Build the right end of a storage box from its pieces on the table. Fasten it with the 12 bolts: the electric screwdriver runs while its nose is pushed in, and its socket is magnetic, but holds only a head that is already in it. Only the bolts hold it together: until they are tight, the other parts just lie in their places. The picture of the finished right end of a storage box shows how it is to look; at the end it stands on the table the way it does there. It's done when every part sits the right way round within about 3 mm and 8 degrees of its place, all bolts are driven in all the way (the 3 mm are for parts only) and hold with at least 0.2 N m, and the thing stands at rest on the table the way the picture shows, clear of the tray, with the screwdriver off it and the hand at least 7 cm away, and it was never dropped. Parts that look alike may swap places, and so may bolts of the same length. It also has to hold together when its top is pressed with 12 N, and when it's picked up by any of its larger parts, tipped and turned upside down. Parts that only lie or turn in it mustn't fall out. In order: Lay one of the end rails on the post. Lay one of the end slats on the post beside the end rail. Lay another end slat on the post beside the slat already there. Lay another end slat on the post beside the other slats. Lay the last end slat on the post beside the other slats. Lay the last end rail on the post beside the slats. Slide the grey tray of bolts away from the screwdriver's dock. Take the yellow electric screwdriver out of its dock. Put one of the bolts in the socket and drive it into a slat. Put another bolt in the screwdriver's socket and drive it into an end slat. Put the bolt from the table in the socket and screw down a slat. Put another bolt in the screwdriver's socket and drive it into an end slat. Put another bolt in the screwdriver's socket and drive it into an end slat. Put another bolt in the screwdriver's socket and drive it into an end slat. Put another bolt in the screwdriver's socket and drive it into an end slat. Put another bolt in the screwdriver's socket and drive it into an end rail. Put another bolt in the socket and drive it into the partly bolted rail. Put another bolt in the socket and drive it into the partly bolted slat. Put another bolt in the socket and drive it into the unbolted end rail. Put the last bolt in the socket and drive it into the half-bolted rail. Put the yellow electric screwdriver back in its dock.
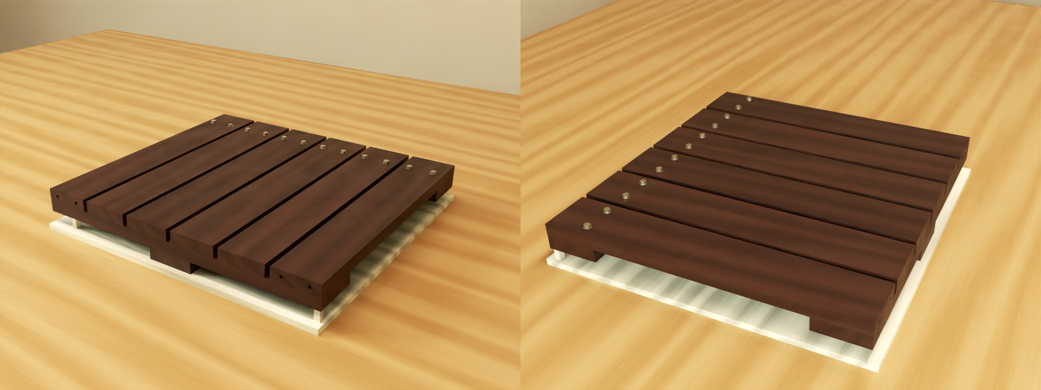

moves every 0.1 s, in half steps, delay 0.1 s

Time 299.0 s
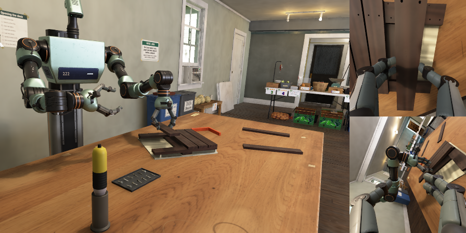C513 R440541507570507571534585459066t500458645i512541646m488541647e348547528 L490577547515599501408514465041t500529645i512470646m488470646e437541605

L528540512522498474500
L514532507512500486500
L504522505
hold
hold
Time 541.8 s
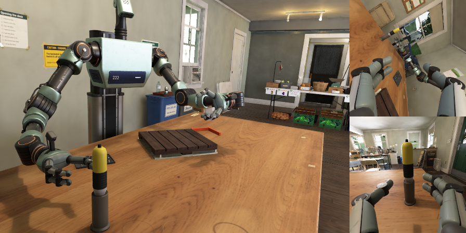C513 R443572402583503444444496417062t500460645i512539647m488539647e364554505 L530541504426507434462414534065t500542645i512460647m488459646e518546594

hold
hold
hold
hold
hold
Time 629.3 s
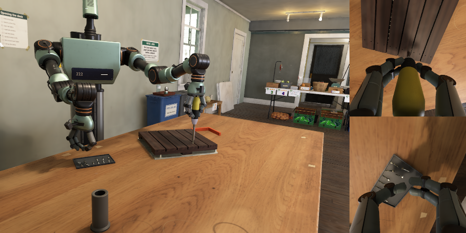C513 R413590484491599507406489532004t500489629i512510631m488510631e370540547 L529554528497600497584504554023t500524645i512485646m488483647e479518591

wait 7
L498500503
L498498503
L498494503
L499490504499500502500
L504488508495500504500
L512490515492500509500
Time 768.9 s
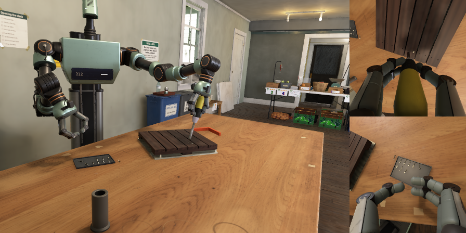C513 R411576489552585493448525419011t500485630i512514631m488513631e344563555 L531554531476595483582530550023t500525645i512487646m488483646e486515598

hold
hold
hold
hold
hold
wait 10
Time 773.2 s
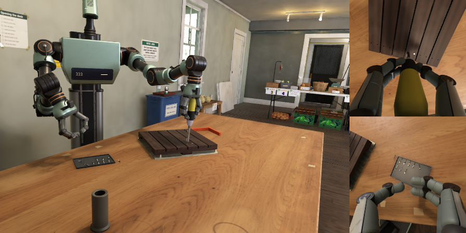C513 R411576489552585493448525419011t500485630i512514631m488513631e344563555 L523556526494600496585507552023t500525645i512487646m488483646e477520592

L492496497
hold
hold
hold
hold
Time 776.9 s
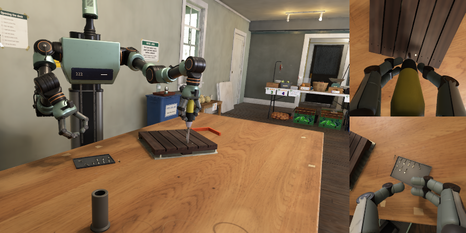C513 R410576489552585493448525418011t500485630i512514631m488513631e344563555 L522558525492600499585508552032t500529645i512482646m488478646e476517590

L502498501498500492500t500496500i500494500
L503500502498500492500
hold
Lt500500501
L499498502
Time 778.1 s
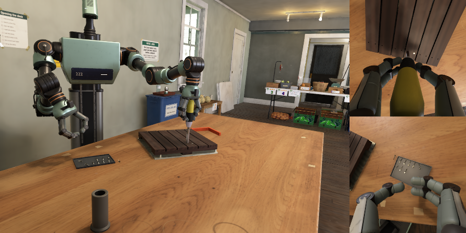C513 R410576489552585493448525419011t500485630i512514631m488513631e344563555 L523557525496600498585505552028t500525646i512480647m488479647e476519590

Lt500480493i500513496m500510496
Lt500475490i500518494m500517494
Lt500477490
hold
L496502502
L496508502
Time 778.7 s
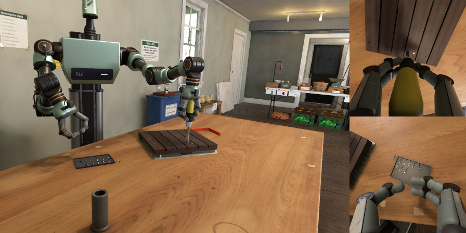C513 R411576489552585493448525418011t500485630i512514631m488513631e344563555 L523558525496600498585504552023t500521645i512481646m488480646e475519590

L498514503
L498514503
L498514503m500516494
L499514502
L499516502t500478491
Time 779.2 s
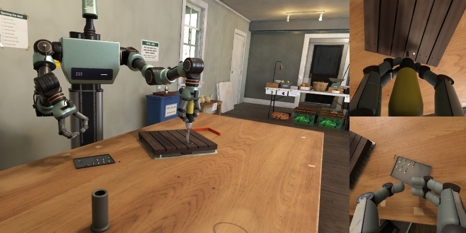C513 R410576489552585493448525418011t500485630i512514631m488513631e344563555 L523559525497600498585504552023t500521645i512481646m488480646e475520590

hold
L498518503
hold
L498518503
L498520503
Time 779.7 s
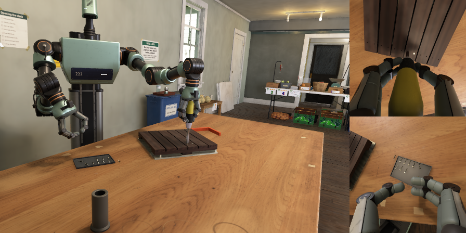C513 R410576489552585493448525418011t500485630i512514631m488513631e344563555 L523559525497600498585504552023t500521645i512481646m488480646e475519590

hold
hold
hold
L498520503
hold
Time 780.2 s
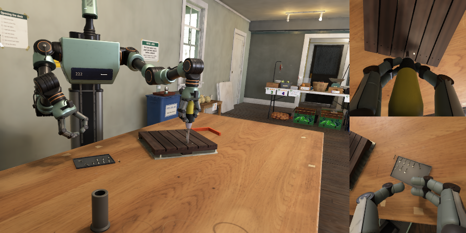C513 R410576489552585493448525418011t500485630i512514631m488513631e344563555 L523559525497600497585504552023t500521645i512481646m488480646e475520590

L498520503
hold
hold
L498520503
hold
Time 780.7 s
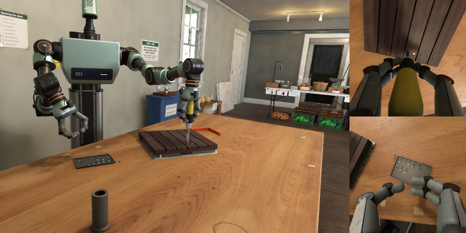C513 R410576489552585493448525418011t500485630i512514631m488513631e344563555 L523559525497600497585504552023t500521645i512481646m488480646e475520590

L498520503
hold
L498520503
L498522503
hold
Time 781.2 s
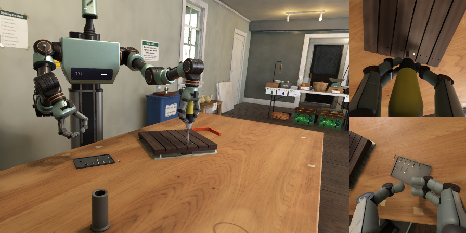C513 R410575489552585493448525418011t500485630i512514631m488513631e344563555 L523560525497600497585504552023t500521645i512481646m488480646e475520590

hold
hold
hold
hold
hold
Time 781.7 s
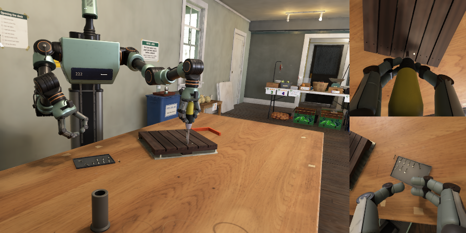C513 R410576489552585493448525418011t500485630i512514631m488513631e344563555 L523560525497600497585504552023t500521645i512481646m488480646e475520590

hold
hold
L498520503
hold
L498520503
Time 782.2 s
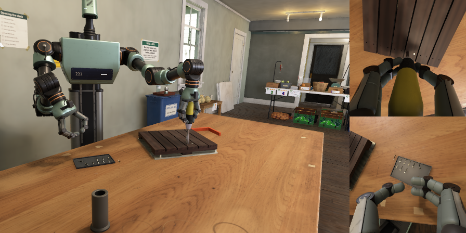C513 R410575489552585493448525418011t500485630i512514631m488513631e344563555 L523560525497600497585504552023t500521645i512481646m488480646e475520590

L498522503
hold
hold
hold
hold
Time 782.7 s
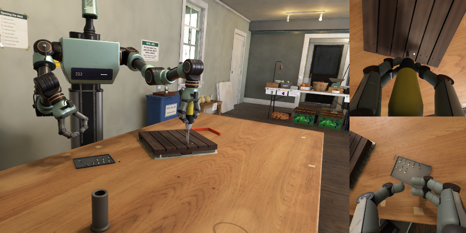C513 R410575489552585493448525418011t500485630i512514631m488513631e344563555 L523560525497600497585504552023t500521645i512481646m488480646e475520590

hold
hold
hold
L498520503
Lm500516494
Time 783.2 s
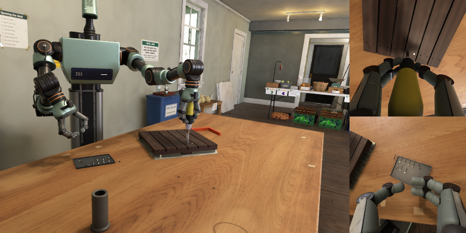C513 R410575489552585493448525418011t500485630i512514631m488513631e344563555 L523560525497600498585504553023t500521645i512481646m488480646e475520590

hold
Lm500517494
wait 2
L499518502
L499514502499498502500
L499508502499496502500
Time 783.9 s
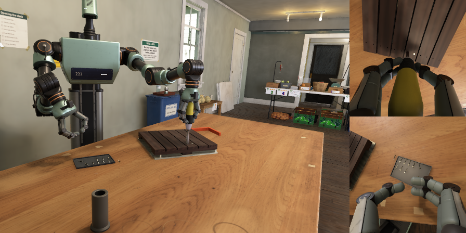C513 R410575489552585493448525418011t500485630i512514631m488513631e344563555 L523560525497600498585504552023t500521645i512481646m488480646e475520590

L501504503
L501500503500496500500
L499496502500496500500
L499494502499496502500
L499492502
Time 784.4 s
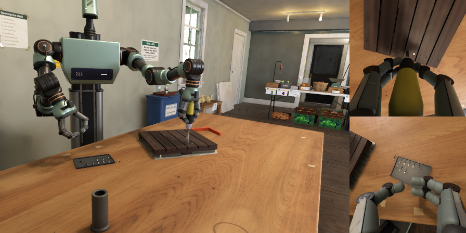C513 R410576489552585493448525418011t500485630i512514631m488513631e344563555 L523560525497600498583504555023t500521645i512481646m488480646e475519590

L500482500
L502468497
L503454495m500517493
L501458498
L499472502
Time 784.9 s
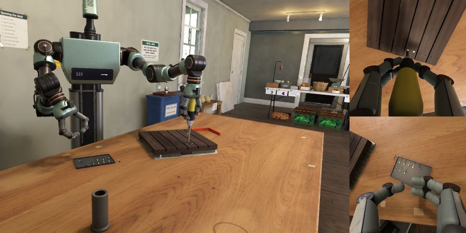C513 R411576489552585493448525419011t500485630i512514631m488513631e344563555 L524555524496600497583505556023t500521645i512481646m488480646e476515589

hold
hold
hold
L498496503
hold
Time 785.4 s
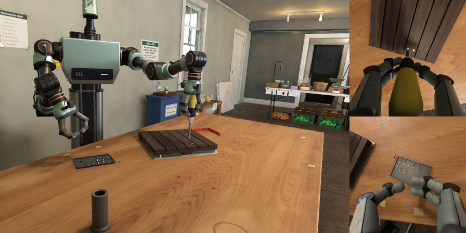C513 R411576489552585494448525419011t500485630i512514631m488513631e344563555 L524552523496600497583505556023t500521645i512481646m488480646e476513589

hold
hold
hold
hold
hold
hold
hold
hold
hold
hold
hold
hold
hold
hold
hold
hold
hold
hold
Lt500479491
hold
hold
hold
hold
hold
hold
Lm500518493
hold
hold
hold
hold
hold
hold
hold
hold
hold
hold
hold
hold
hold
hold
hold
hold
hold
hold
hold
hold
hold
hold
hold
hold
hold
hold
hold
hold
hold
hold
hold
hold
hold
hold
hold
hold
hold
hold
hold
hold
hold
hold
hold
Lm500518492
hold
hold
Lt500479492
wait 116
L490494501
L481490497
L463486487
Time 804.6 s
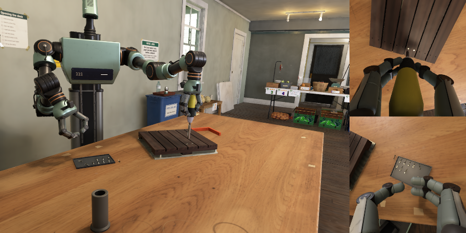C513 R411576489552585493448525419011t500485630i512514631m488513631e344563555 L523551523496600497583505556023t500521645i512481646m488480646e476513588

L443480474
L430474465
L426470463
L438474471
L459482482
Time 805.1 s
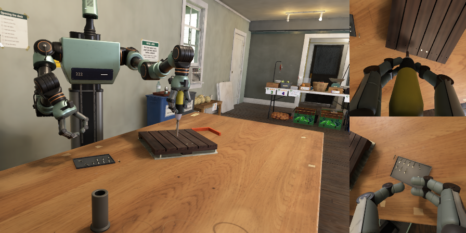C513 R410576489552585494448525419011t500485630i512514631m488513631e344563555 L507546514496600497583505556023t500521645i512481646m488480646e468512583

L478490493
hold
hold
hold
hold
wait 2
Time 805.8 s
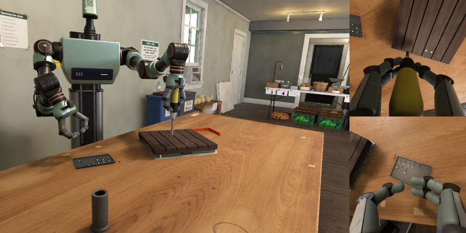C513 R411576489552585494448525419011t500485630i512514631m488513631e344563555 L505545512496600497583505556023t500521645i512481646m488480646e466512582

B500503500
B501511500
B502524500
B503537499
B503548499
B503557500
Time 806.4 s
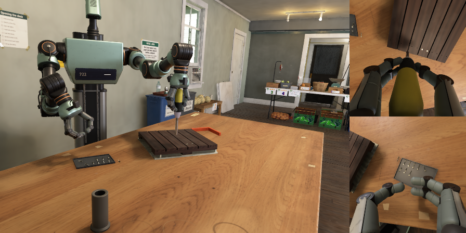C513 R417576492552585494448526419011t500485630i512514631m488513631e352563559 L511545515496600498583504556023t500521645i512481646m488480646e474512586

B504561500
B505565499
B504564499
B504563499
B504558500
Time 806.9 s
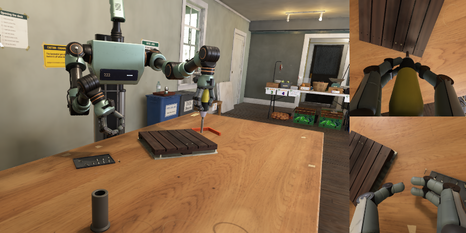C513 R448576506552585493448525419011t500485630i512514631m488513631e382563573 L542546529496600498583505556023t500521645i512481646m488480646e504512599

B504550500
B503541500
B502530500
B501518500
hold
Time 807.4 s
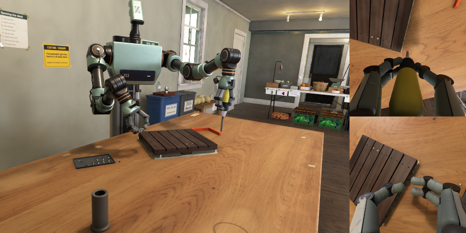C513 R472576517551586493447525419011t500485630i512514631m488513631e406563583 L566546540495600497583505556023t500521645i512481646m488480646e528512610

hold
hold
hold
hold
hold
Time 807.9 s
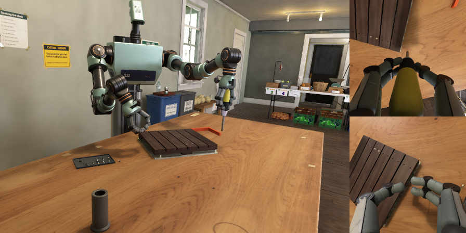C513 R471576517552585493447525419011t500485630i512514631m488513631e406563583 L565545540496600498583505555023t500521645i512481646m488480646e528512610

hold
hold
hold
hold
hold
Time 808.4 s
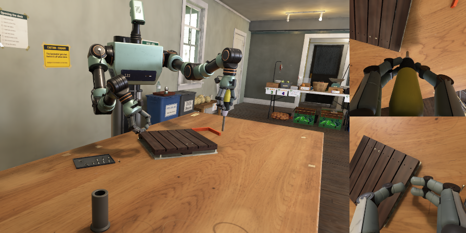C513 R472576517552585493448525419011t500485630i512514631m488513631e406563584 L566545540496600497583505556023t500521645i512481646m488480646e528512610

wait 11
R496498499494492501500
R493500496487480506500t500501500i500499500m500499500
R487504487475458512500t500501499i500499499m500499499
R483508479462436518500t500505497i500496498m500495498
R479512474456420523500t500509494i500492496m500492496
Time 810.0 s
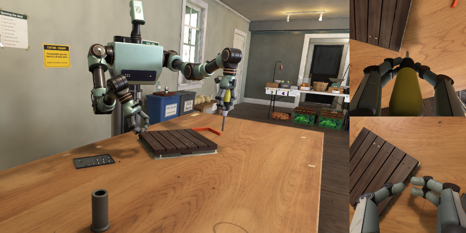C513 R471576516549587493460515409010t500486630i512513631m488513631e406562582 L566545540496600497583505556023t500521645i512481646m488480646e528512610

R477514473455412525500t500510494i500492496m500492496
R476514475457410524500t500507496i500493497m500494497
R477514473460408524500t500495505i500503503m500504503
R478512471463408523500
R479512474468412522500
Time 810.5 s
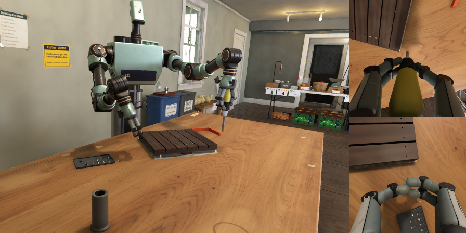C513 R464581508535593491538477411000t500495625i512506627m488505627e408557576 L566545540496600497583505556023t500521645i512481646m488480646e528512610

R479510477472414520500
R479510477477416521500t500499500
R479510477479420520500
R480510479481418518500
R480510479485418519500
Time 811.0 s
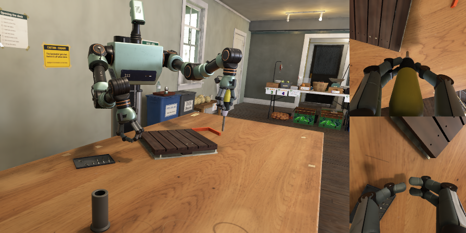C513 R457585500523597492595476479005t500488629i512510630m488510630e411551570 L566545540496600497583505556023t500521645i512481646m488480646e528512610

R480510479488416518500
R481510478491414518500
R481512478492416516500
R481510478494416516500
R483510479497420515500
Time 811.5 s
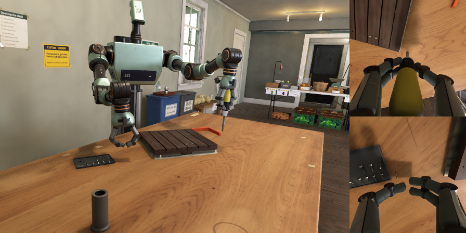C513 R452589493512599496588491547005t500488629i512510630m488510630e413545565 L566546540496600497583505556023t500521645i512481646m488480646e528512610

R485506483498430513500
R488504489499450509500
R493500496499472504500
hold
hold
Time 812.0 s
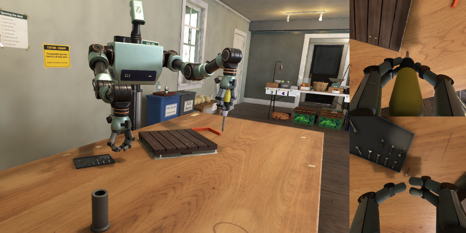C513 R449591488503600500553498585005t500488629i512510630m488510630e415538561 L566546540496600497583505556023t500521645i512481646m488480646e528512610

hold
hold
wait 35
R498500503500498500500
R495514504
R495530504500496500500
